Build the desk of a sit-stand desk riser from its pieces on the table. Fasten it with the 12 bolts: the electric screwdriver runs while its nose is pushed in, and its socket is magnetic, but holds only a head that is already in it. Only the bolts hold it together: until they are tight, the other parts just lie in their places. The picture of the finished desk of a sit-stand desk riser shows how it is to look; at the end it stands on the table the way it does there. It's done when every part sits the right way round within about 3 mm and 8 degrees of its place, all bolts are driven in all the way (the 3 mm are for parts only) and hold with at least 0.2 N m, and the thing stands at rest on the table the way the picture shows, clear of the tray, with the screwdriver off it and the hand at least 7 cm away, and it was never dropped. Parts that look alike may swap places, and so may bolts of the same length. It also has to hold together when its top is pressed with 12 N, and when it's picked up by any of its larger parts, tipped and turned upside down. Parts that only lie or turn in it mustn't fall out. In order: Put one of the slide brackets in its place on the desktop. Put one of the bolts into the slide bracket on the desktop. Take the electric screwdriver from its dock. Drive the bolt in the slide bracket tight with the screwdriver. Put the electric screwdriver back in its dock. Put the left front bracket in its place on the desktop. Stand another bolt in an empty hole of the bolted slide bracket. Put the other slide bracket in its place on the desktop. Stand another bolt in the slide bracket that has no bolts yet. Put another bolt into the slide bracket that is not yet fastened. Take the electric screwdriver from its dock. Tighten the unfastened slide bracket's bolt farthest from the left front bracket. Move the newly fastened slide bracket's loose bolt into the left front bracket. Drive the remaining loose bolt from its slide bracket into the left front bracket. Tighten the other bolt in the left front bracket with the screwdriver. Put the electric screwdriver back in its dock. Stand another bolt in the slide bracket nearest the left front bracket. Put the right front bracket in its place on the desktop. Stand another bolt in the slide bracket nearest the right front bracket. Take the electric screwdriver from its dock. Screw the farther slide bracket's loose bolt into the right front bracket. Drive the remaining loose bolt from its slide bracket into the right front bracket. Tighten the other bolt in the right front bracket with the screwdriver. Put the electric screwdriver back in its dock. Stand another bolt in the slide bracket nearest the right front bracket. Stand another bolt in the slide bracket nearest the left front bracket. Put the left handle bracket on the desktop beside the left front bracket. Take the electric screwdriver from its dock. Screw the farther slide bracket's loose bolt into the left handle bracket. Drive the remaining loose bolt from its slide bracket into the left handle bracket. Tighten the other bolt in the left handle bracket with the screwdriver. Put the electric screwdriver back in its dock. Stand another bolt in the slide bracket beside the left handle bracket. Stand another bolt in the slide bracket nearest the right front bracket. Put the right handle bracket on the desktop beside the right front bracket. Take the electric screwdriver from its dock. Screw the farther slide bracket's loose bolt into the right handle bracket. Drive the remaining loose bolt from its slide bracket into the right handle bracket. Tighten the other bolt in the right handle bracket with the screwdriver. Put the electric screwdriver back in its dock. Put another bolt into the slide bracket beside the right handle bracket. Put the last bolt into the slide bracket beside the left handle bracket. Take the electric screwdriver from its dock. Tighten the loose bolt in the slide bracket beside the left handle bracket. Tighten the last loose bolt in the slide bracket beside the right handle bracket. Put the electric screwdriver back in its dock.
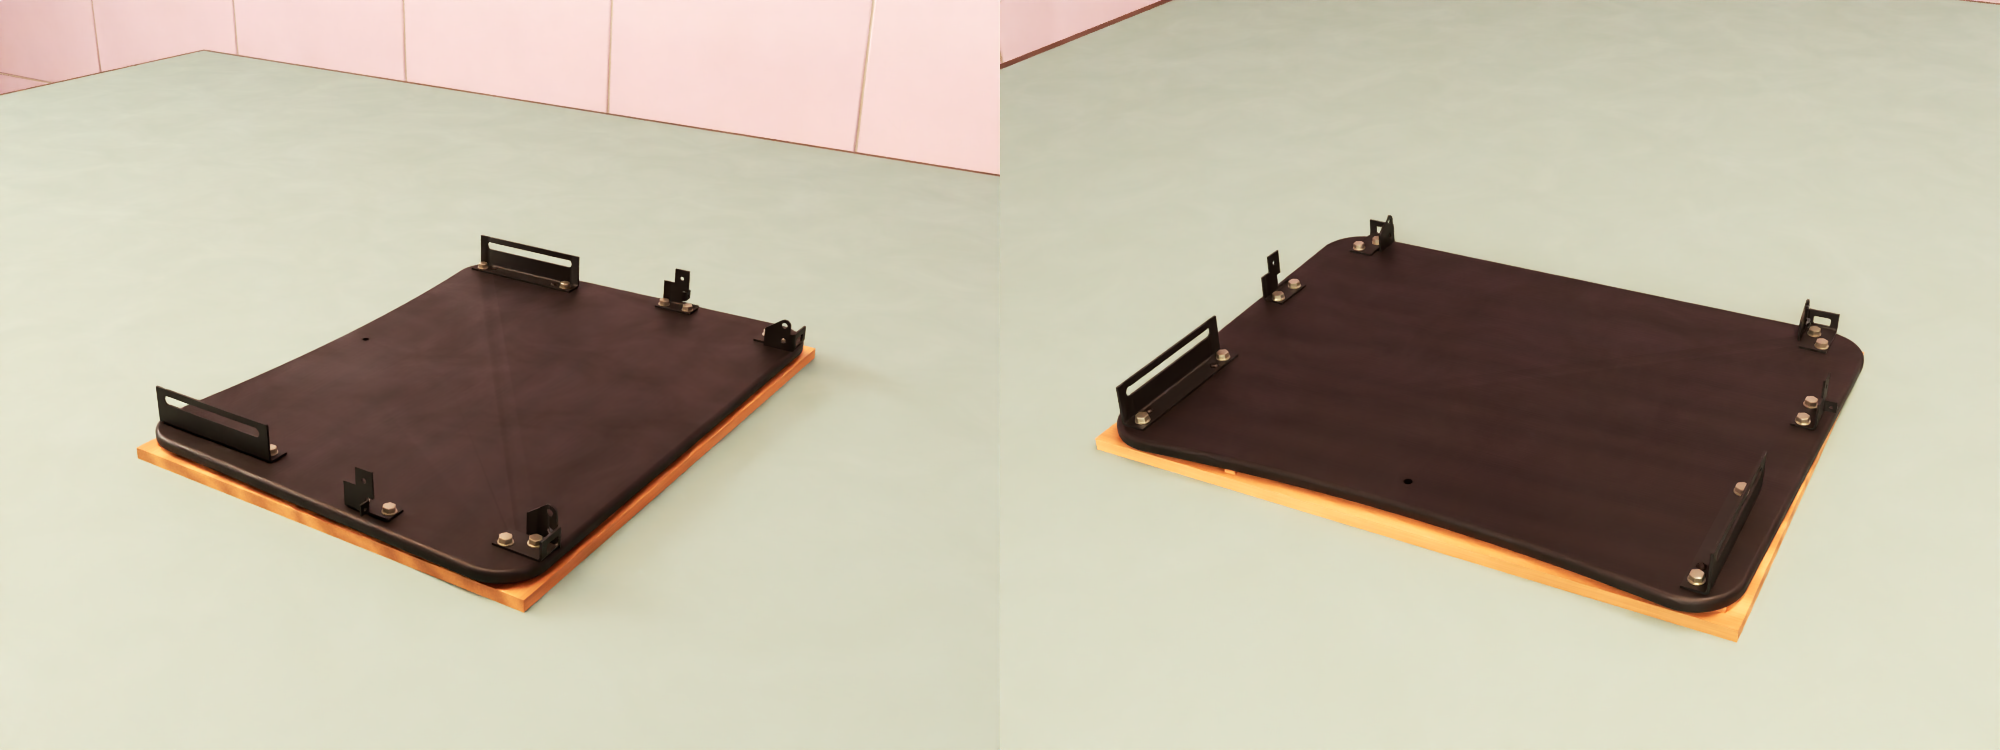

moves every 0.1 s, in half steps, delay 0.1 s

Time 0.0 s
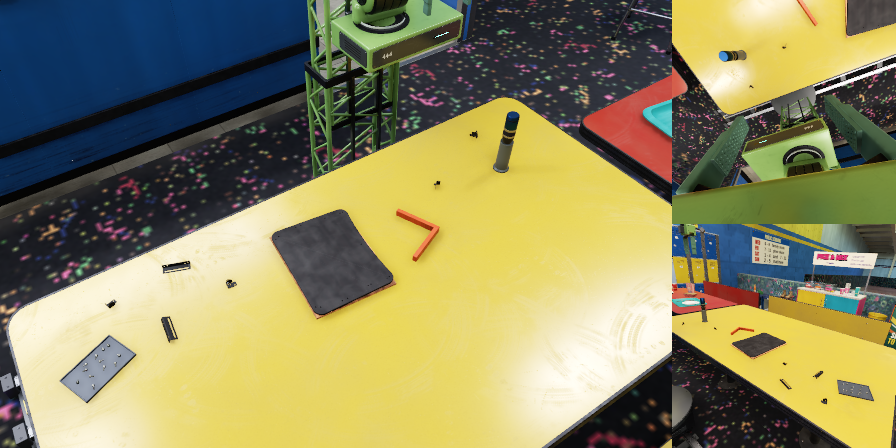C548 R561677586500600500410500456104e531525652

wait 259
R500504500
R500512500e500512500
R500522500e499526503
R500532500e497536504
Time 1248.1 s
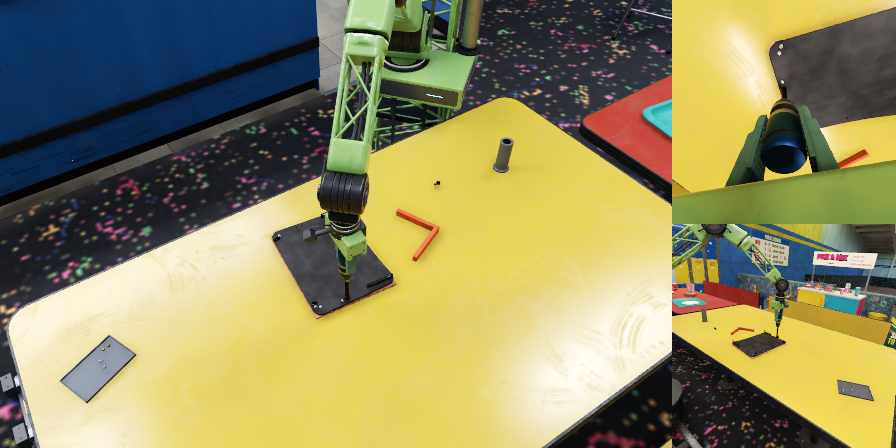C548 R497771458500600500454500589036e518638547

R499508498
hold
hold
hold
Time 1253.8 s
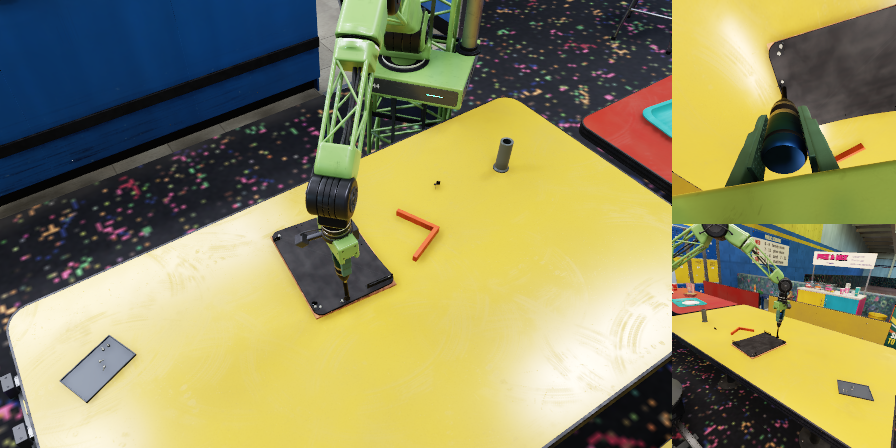C548 R495771457507600504455500589036e513642546

R486504493501500497500
R486504493500500496500
R484504494502500495500
R485504492502500495500
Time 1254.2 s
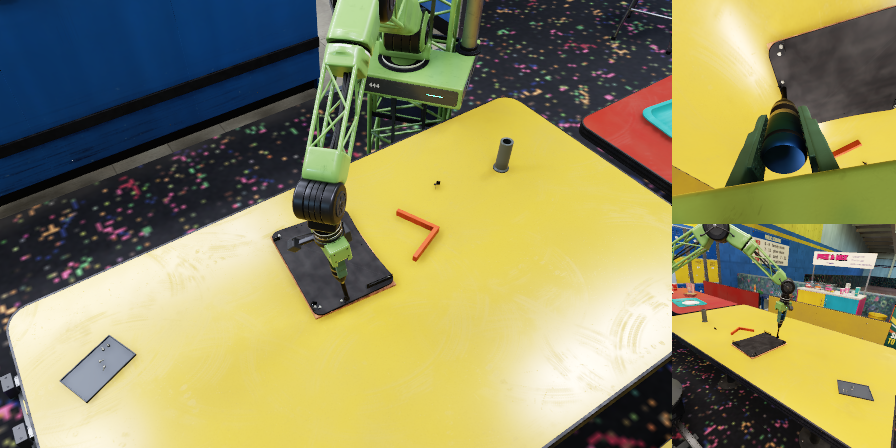C548 R493771456513599506455500589036e510645544

R486506493504500494500
R488506493504500494500
R488506494504500494500
R488506494502500495500
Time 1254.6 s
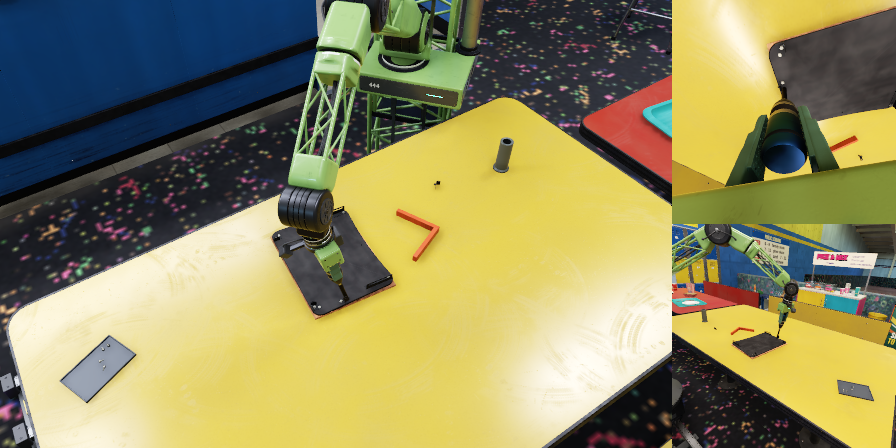C548 R490771454520597510454500589036e506650542

R488506494502500495500
R488508494504500494500
R491506495504500494500
R494506496502500495500
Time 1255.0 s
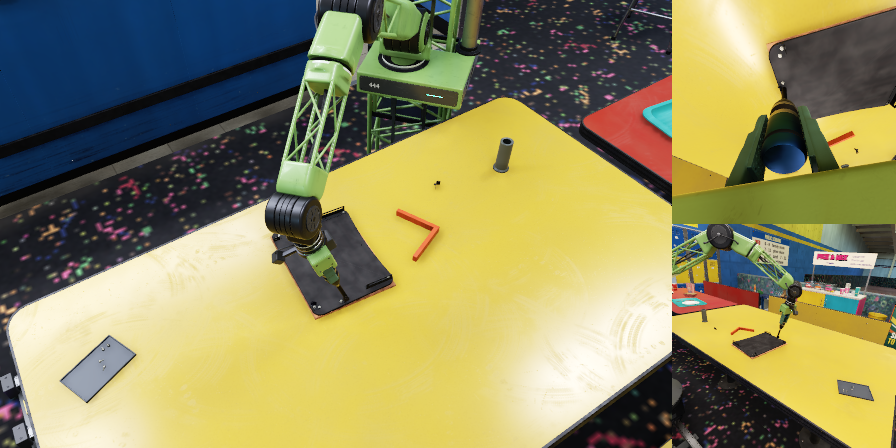C548 R488772453527595513455500589036e502655540

R494504496503500496500
R494506496502500495500
R496506497502500495500
R497506499503500496500
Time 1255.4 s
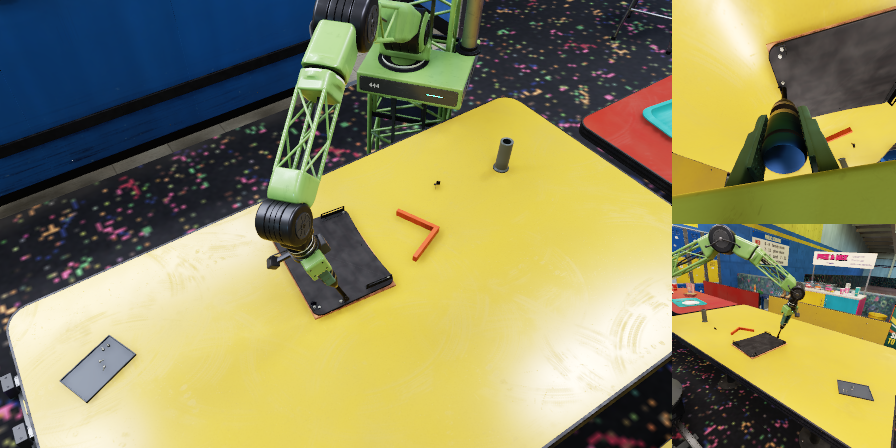C548 R487773453531594516454500589036e499659538

R500504500501500497500
R500502500501500497500
hold
R503504501501500497500
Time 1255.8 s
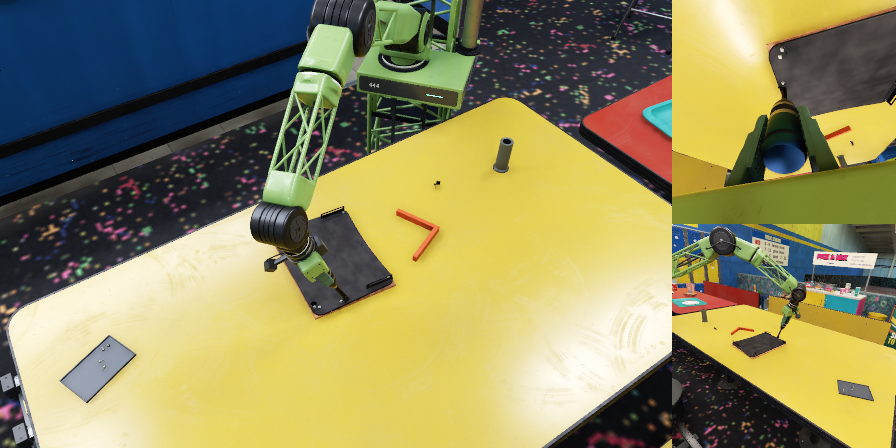C548 R486773452534593517454500589036e498661538

hold
R503500501
R502498499
R500496500
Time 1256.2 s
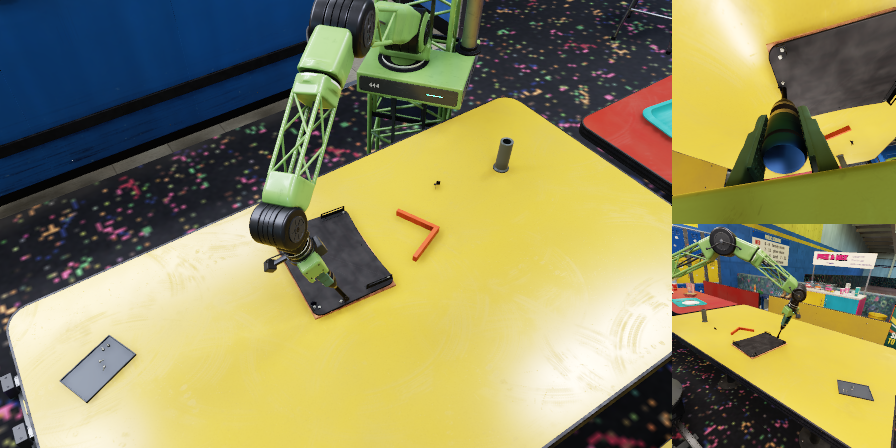C548 R486773452534593517454500589036e498661537

R500492500
R499490503
R496488506
R495492507
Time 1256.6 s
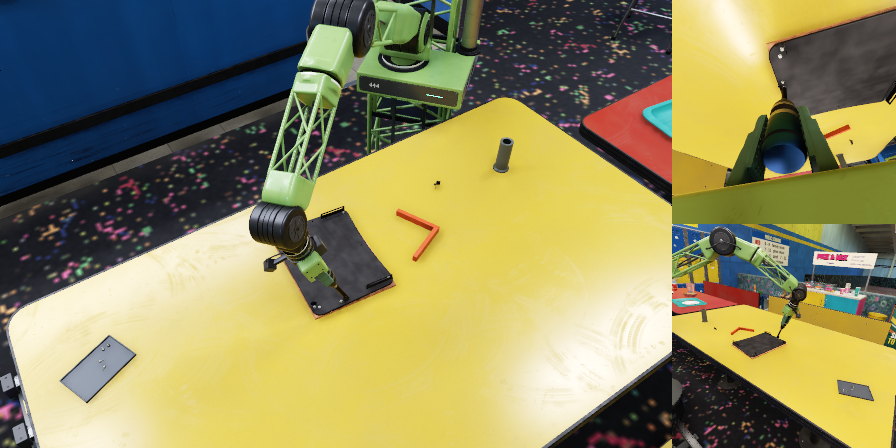C548 R486772452534592517454500589036e498660538

R495494504
hold
hold
hold
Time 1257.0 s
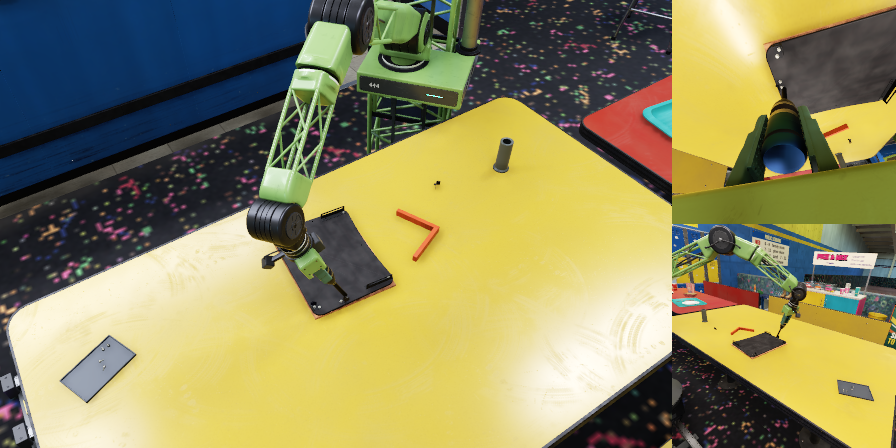C548 R485771453534592517454501589036e497659539

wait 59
R500490500
R497478499
R493460499
R493444499
R496434502
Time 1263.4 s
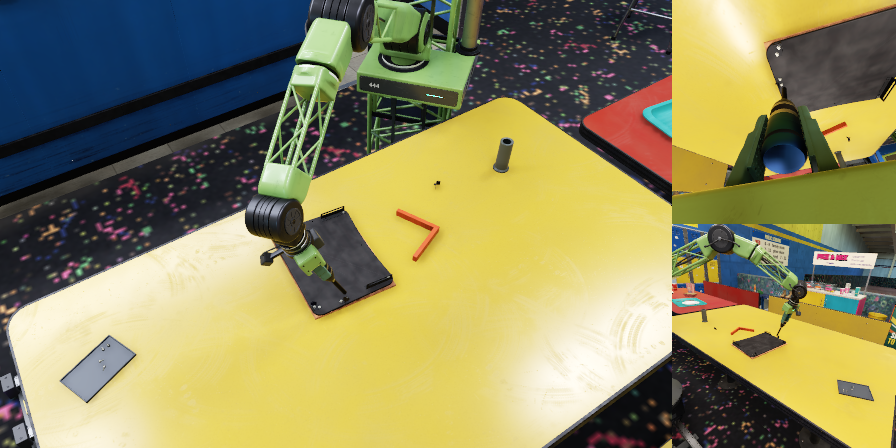C548 R484767453534592517454501589036e497658540

R499434503
R499442503
R500456500502500499500
R500474500
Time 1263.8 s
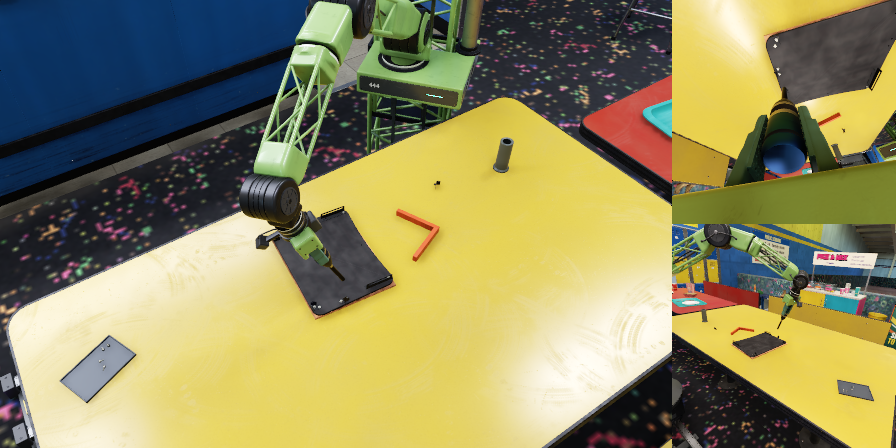C548 R484753453534592517454501589036e498652543

R500488500
R500496500
hold
hold
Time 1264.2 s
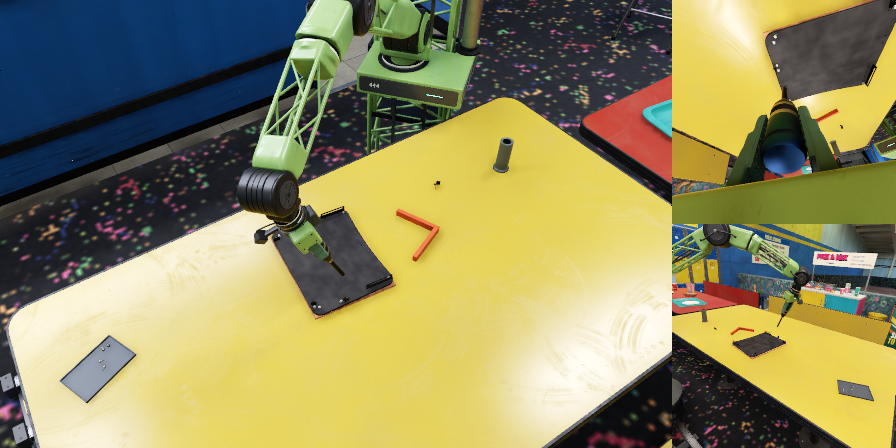C548 R484750453535592518454500589036e498651543

hold
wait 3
B497502500
B491506500
R501496502 B483513500
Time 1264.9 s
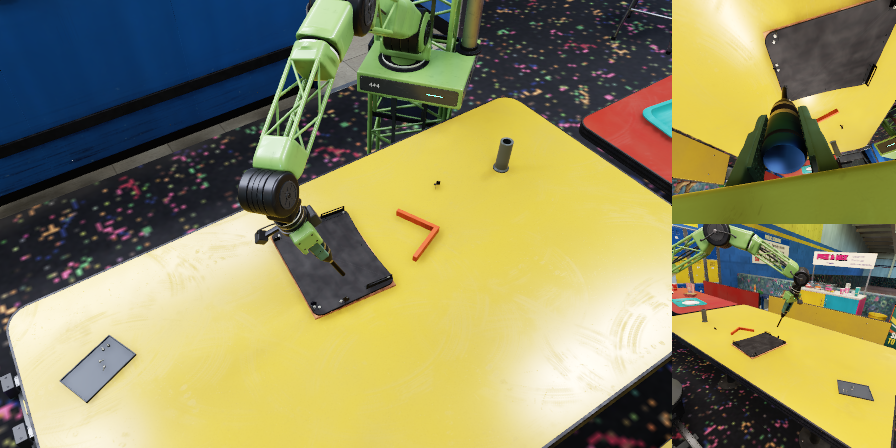C548 R484750454535592518454500589036e499651544

B476519500
B470524500
B464529500
B458533500
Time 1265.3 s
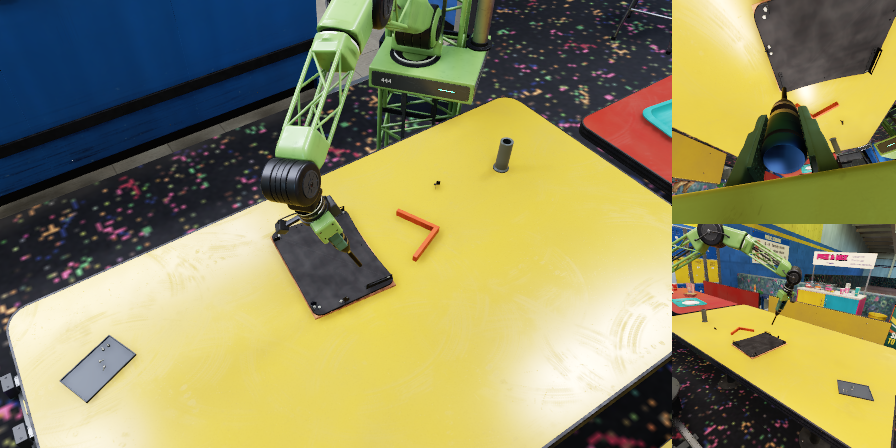C548 R496750461535592518454500589036e509651550

B453536500
B450539500
B448542500
B447543500
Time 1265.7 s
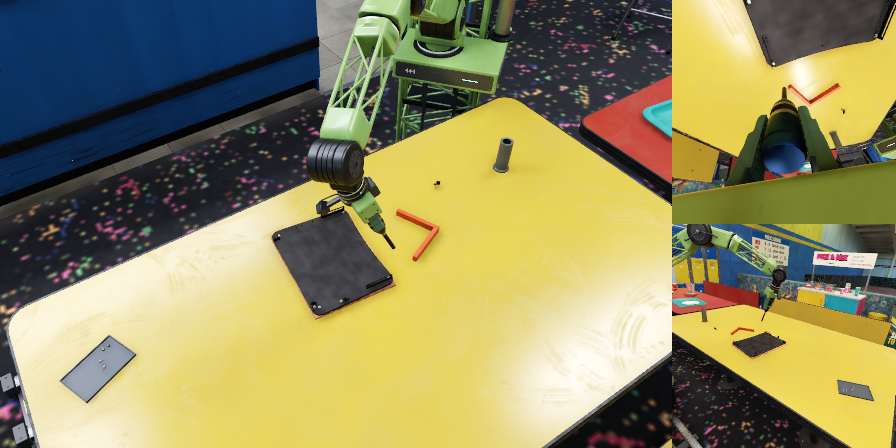C548 R518750476535592518454500589036e530651564

B446543500
B446542500
B447541500
B450540499
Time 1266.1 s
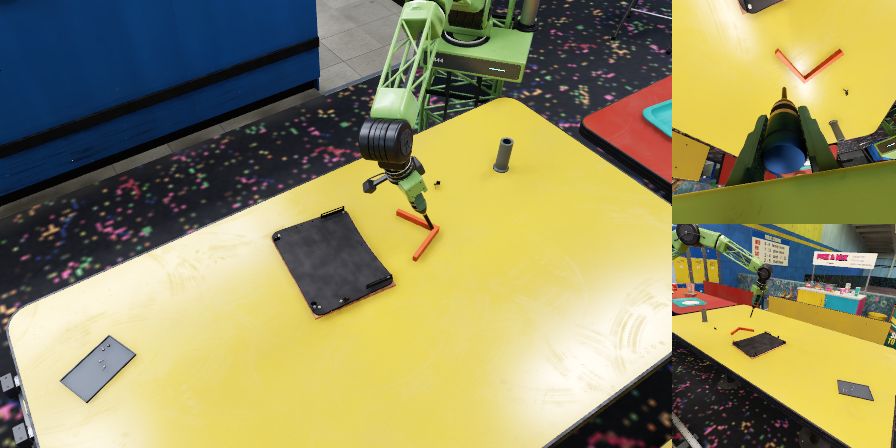C548 R544750492535592518454500589036e555651579

B454538499
B458533500
B462529500
B469525500
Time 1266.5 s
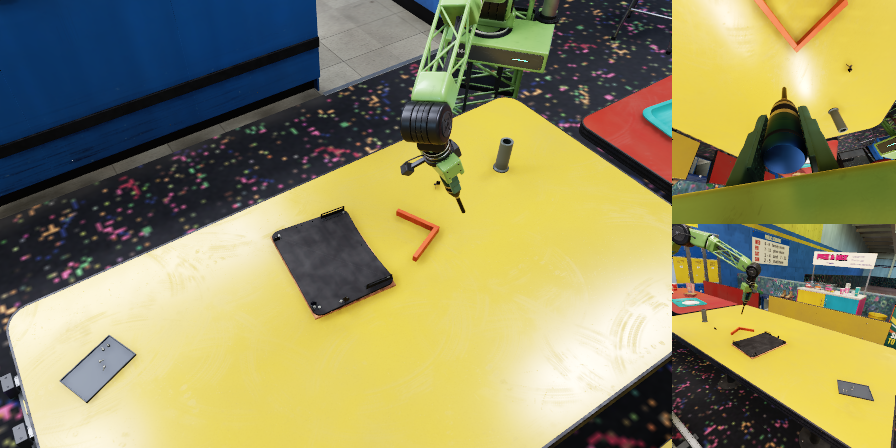C548 R565750505535592518454500589036e577651593

B475520500
B482514500
B490508500
hold
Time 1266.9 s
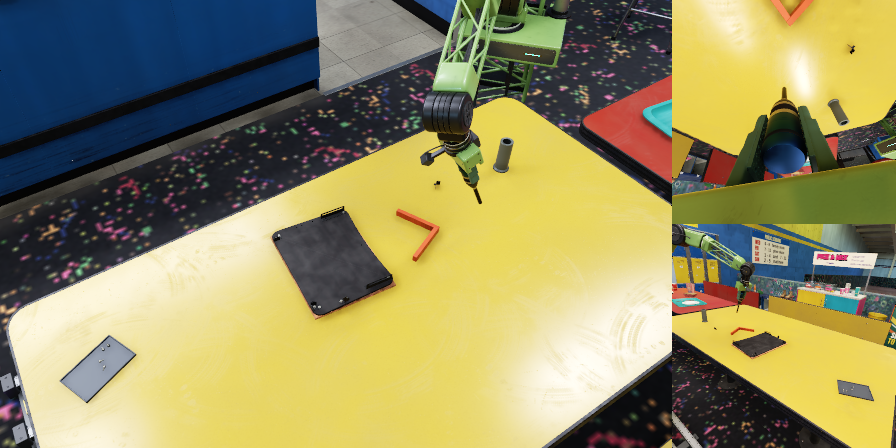C548 R576750512535592517454500589036e590651601

hold
hold
hold
hold
hold
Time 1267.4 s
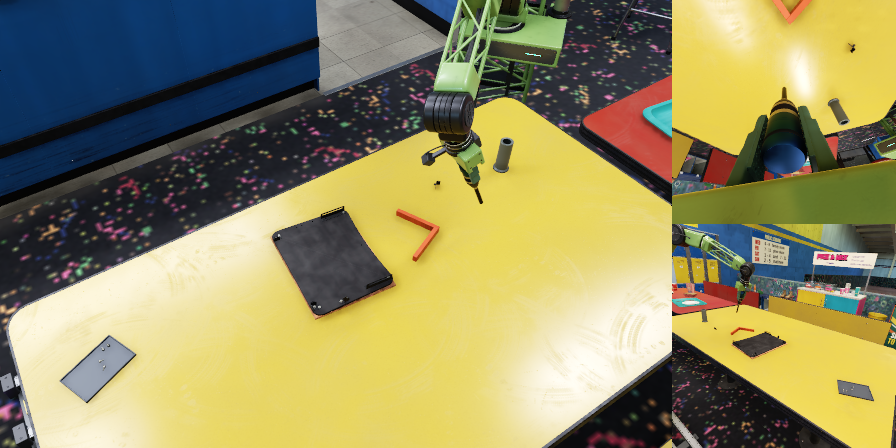C548 R576750512535592518454500589036e590651602

hold
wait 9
R504488509498500501500
R511478519497498504500
R521464534494496505500
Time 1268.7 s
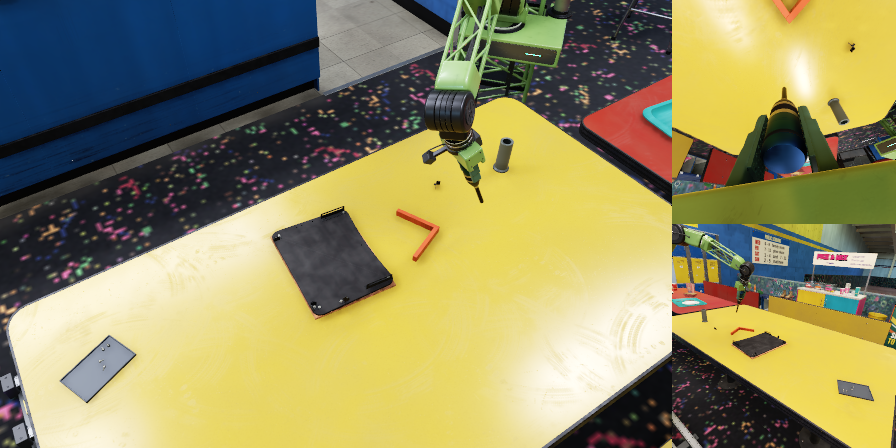C548 R577749513534592517454501589036e591650602

R529458546491494509500
R533452560489494510500
R538452566489494510500
R541458567490492511500
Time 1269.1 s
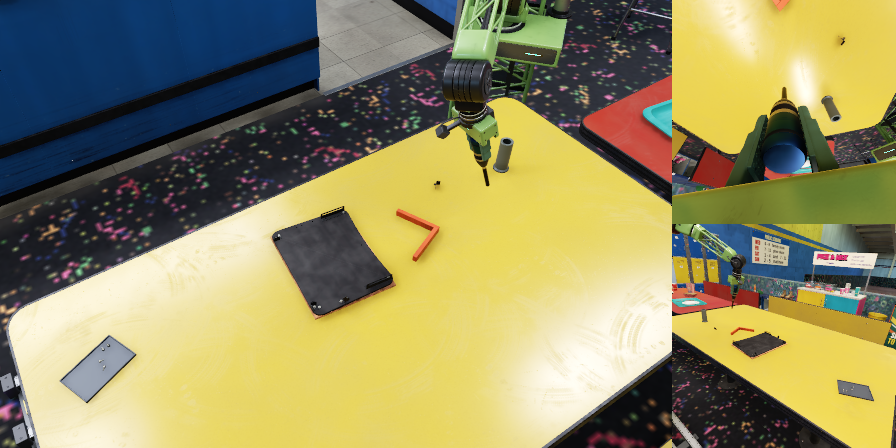C548 R583741524527595511451504587036e598633613

R543460571490492511500
R543466571490492511500
R540472574492492511500
R543478575492492511500
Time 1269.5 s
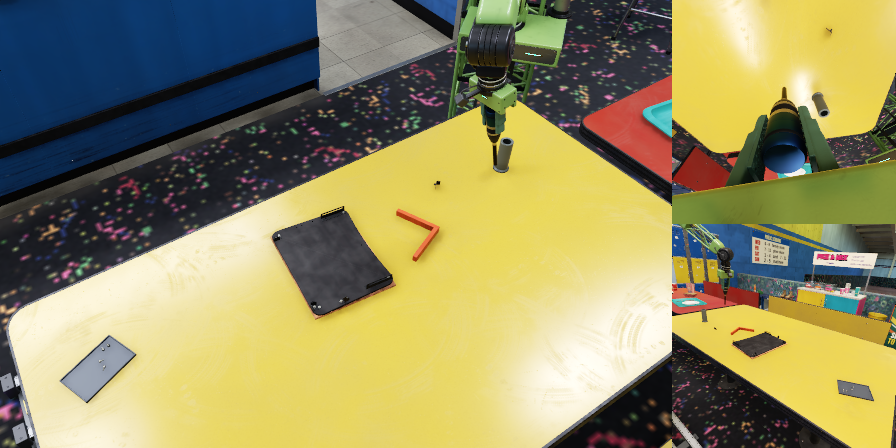C548 R592733539518598505445506583036e607614629

R543484577492492511500
R542492578494492512500
R543500577496492511500
R545508576495492509500
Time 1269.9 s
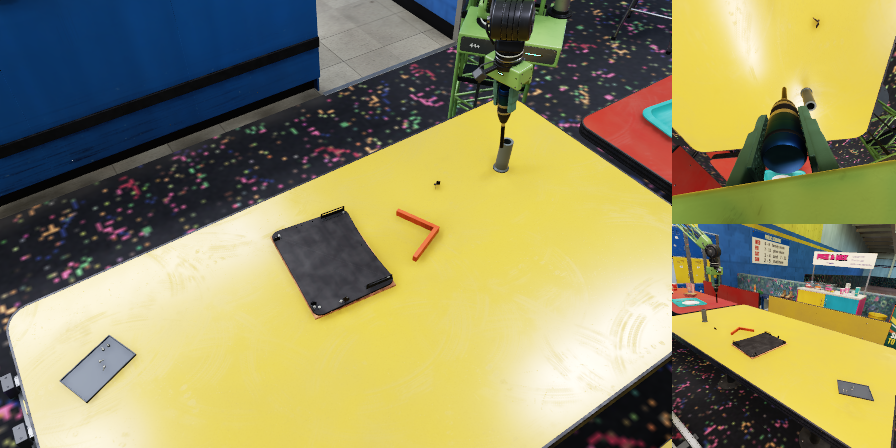C548 R602731555510600500440506580036e616601644

R546512578495492509500
R543516577498492510500
R541522571500492509500
R536528562502494508500
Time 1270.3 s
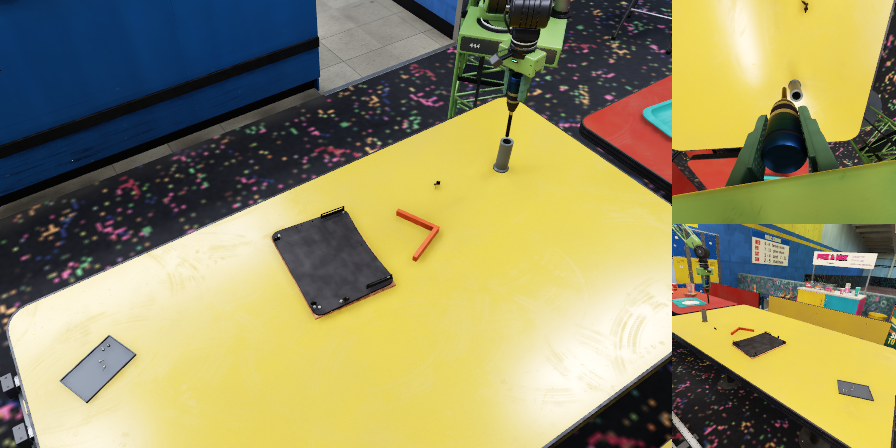C548 R612735572503600497435504576036e624593655

R530530552503496505500
R518528533504496503500
R507526514
R502516504
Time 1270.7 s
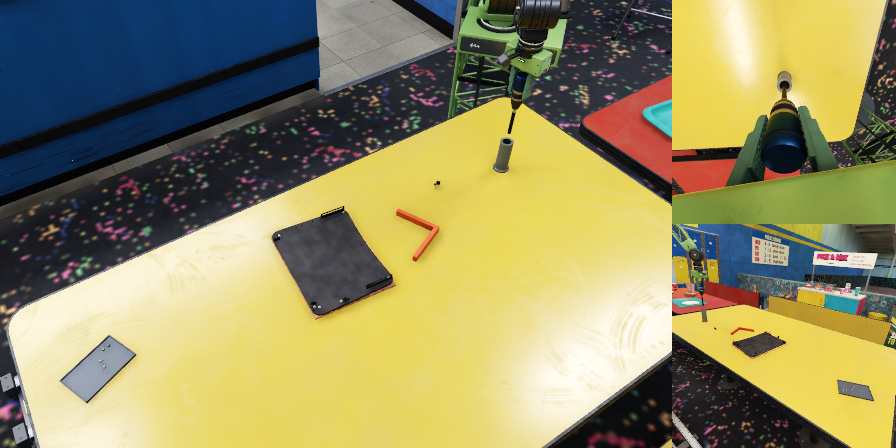C548 R617742581499600499432500573036e628592657

R500504500
hold
hold
hold
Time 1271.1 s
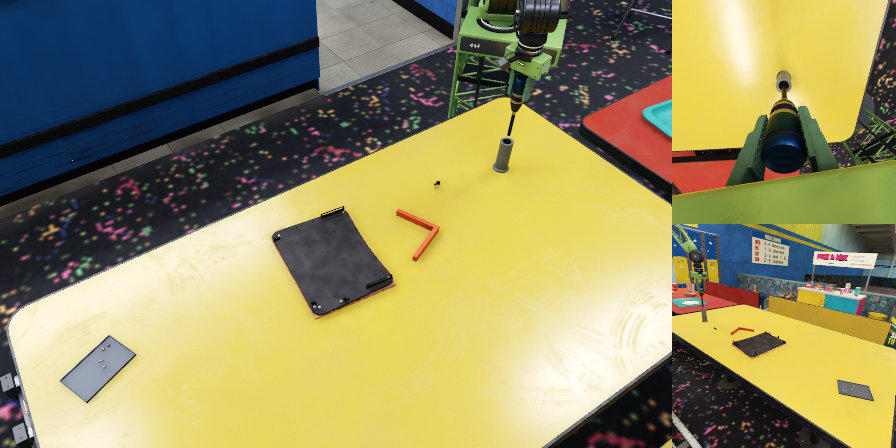C548 R617743582499600499432500573036e628592656

hold
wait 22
R500508500498500501500
R500520500
R499538498
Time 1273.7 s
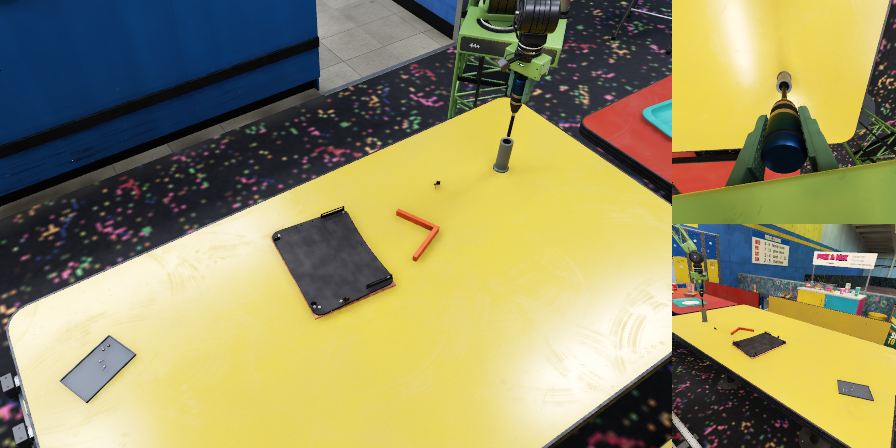C548 R617745582499600498432500573036e628593656

R499552498
R500564500
R501566502
R501566502
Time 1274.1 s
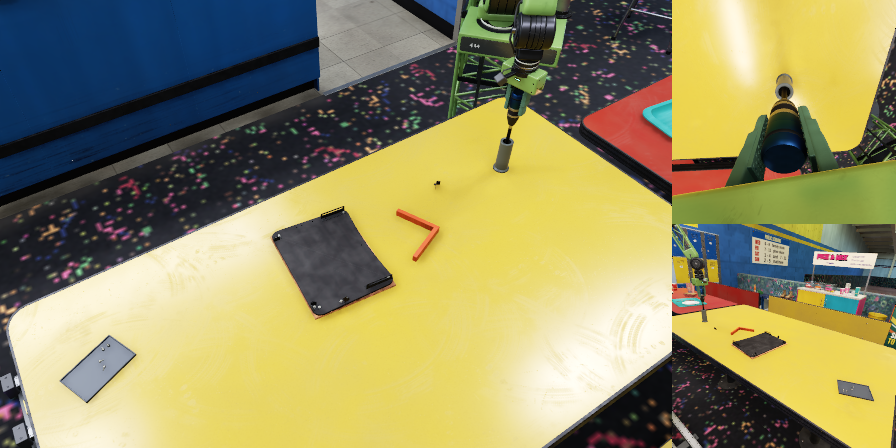C548 R617757581499600498432500573036e627597648

R499564503
R501552502
R500540500
R502526499
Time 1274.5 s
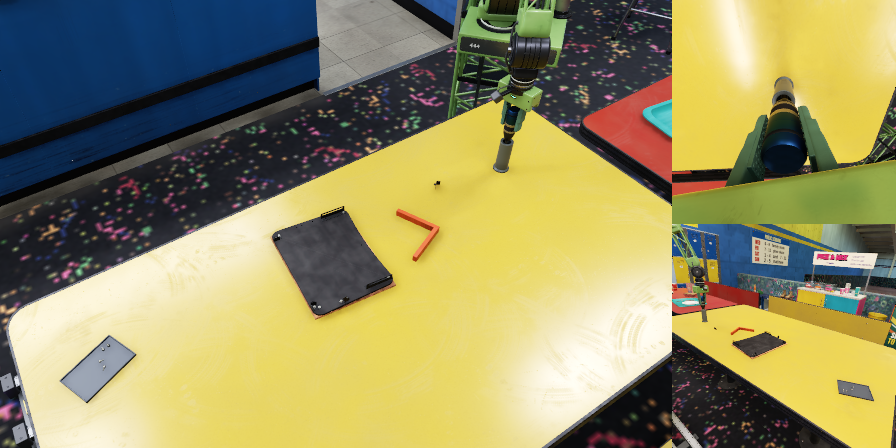C548 R617770582499600498432500573036e626605637

R500518500
R500508500
hold
hold
hold
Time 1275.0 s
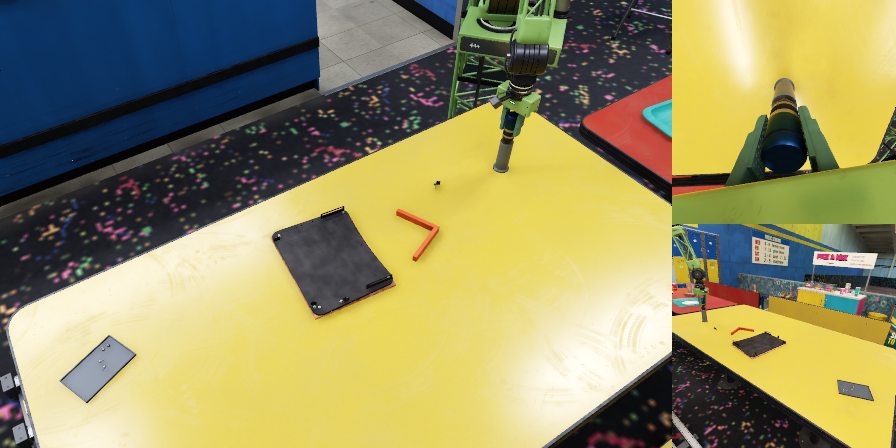C548 R617773581499600498432500573036e625607634

hold
hold
hold
hold
hold
hold
R500502500500500500514
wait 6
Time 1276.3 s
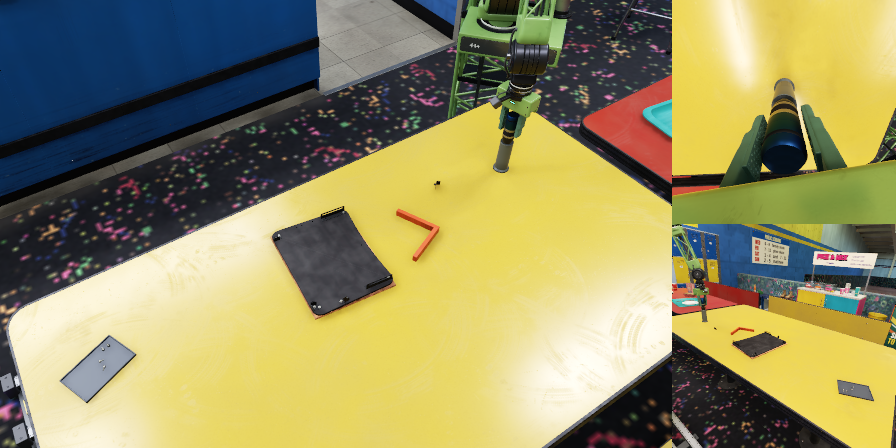C548 R617774581499600498432500573050e625607634

hold
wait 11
R500490500500500500505
R500476500
R500454500500500500504
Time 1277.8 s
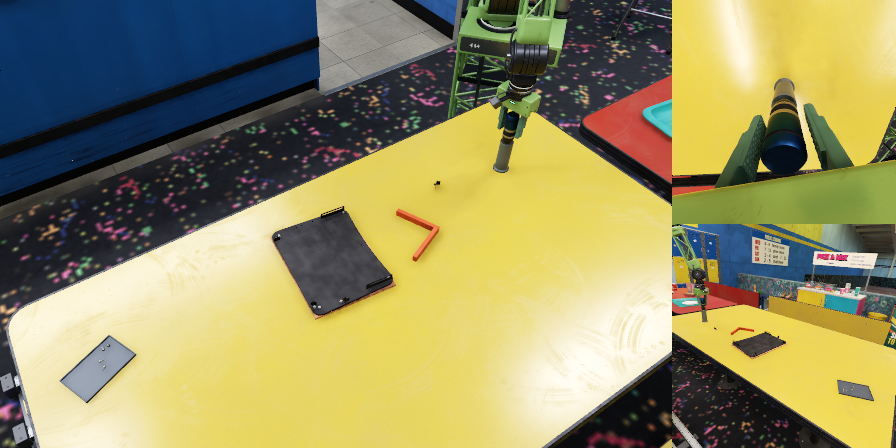C548 R617773581499600498432500573053e625607634

R500434500
R498418501500500500503
R497410499
R497414499
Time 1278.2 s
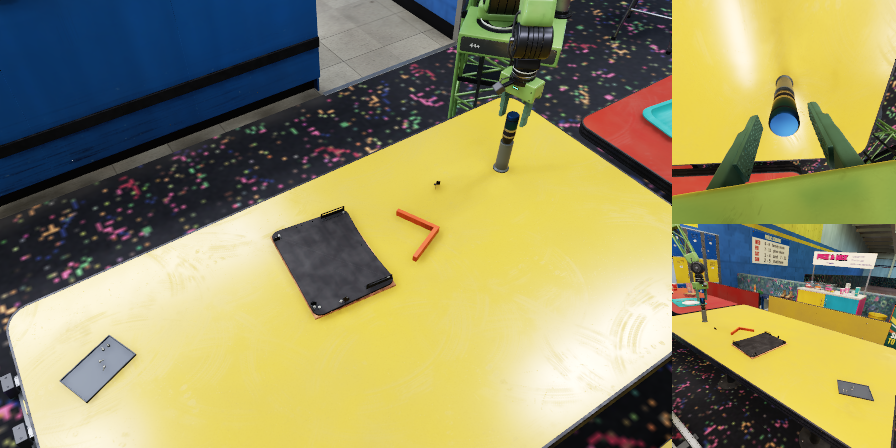C548 R617759581499600498432500573059e627599644

R501424502
R501440502
R501458502
R500476500
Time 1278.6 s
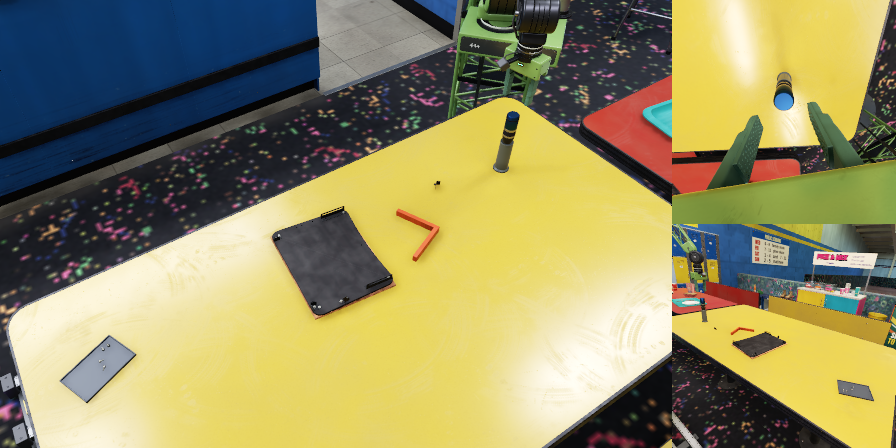C548 R617743582499600498432500573060e628592656

R500490500
hold
hold
hold
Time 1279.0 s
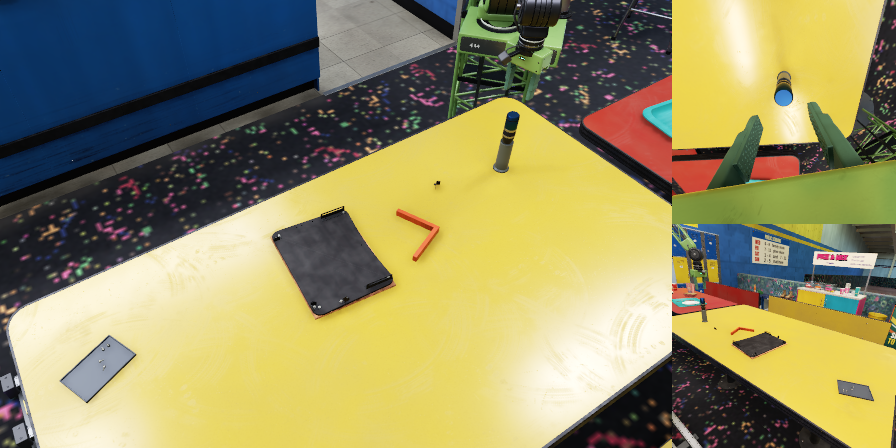C548 R617740582499600498432500573060e629591659

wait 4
B502498500
B505495500
B510493500
B514490500
B517486500
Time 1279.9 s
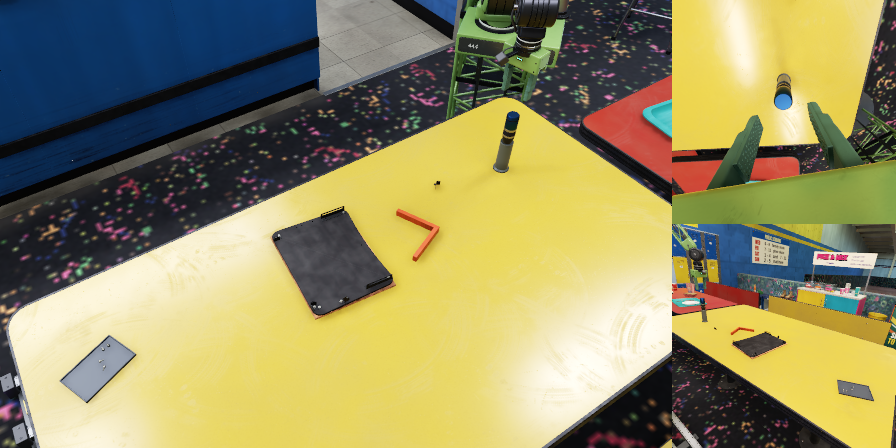C548 R614740580499600498432500573060e626591657

B520483500
B524481500
B528479500
B531476500
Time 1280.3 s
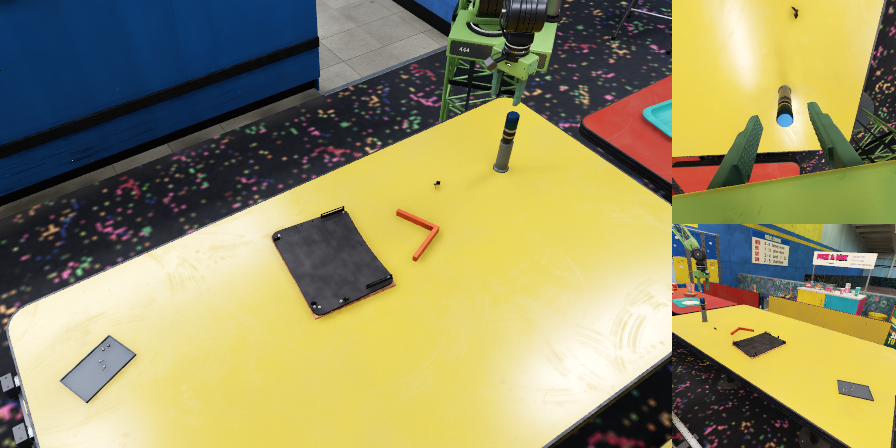C548 R605740575499600498432500573060e617591652

B533473500
B536471500
B540469500
B543466500
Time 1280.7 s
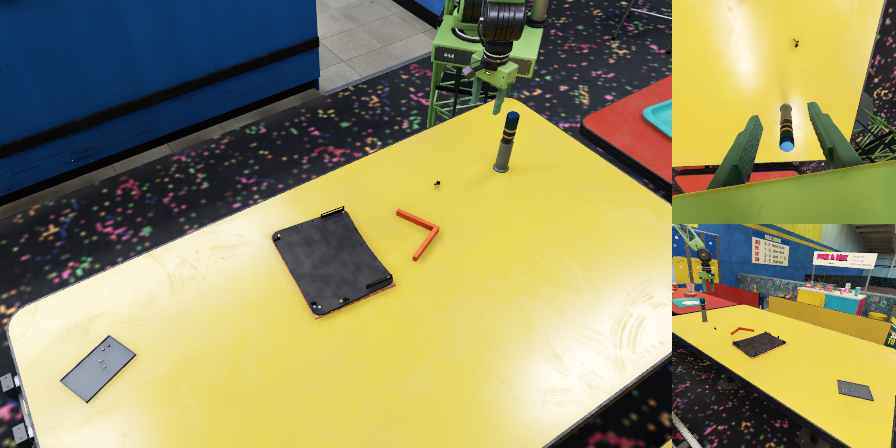C548 R589740565499600498432500573060e601591642

B545464501
B548463501
B550461500
B551459500
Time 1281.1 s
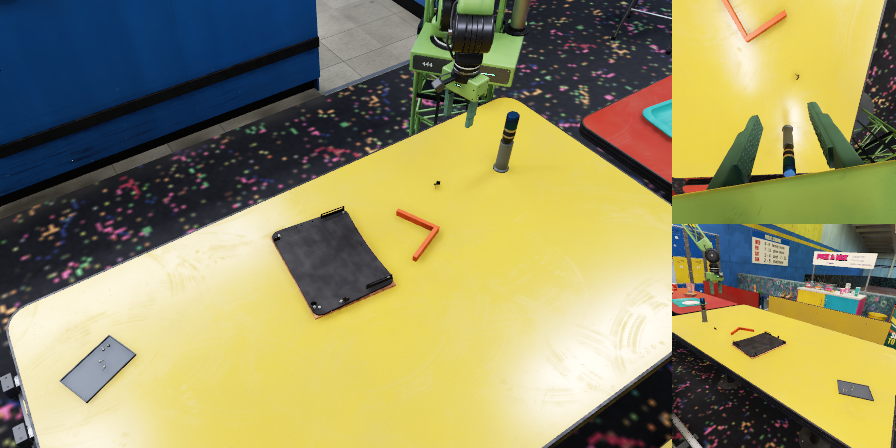C548 R569740551499600498432500573060e581591629

B553458500
B555457500
B556455500
B557454500
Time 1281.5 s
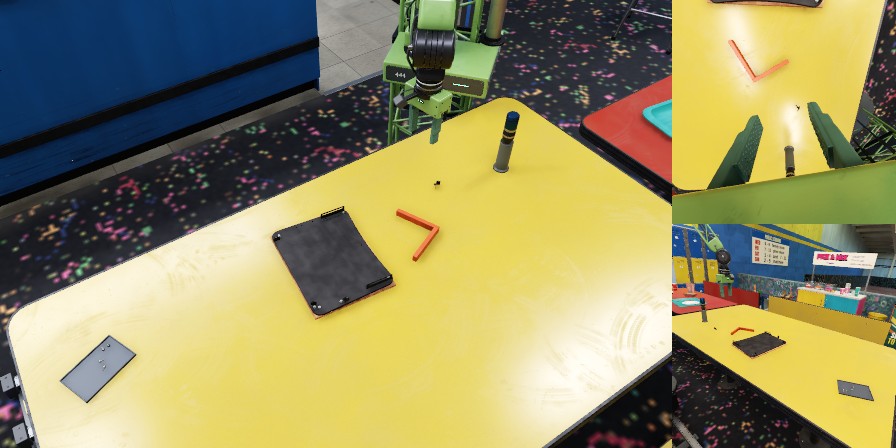C548 R544740536499600498432500573060e556591613

B558454500
B559454500
B559454500
B559453500
